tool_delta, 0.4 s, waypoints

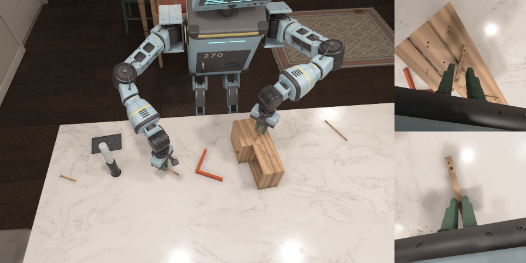R -161 1134 641, 1 100 -1, -48 -1 -88, 10. L 272 986 742, -1 100 0, 82 1 -57, 22. Base. Camera 1166, -1 80 60, 100 1 0

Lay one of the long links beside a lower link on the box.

R533457444513529471497 L504485469521474538500
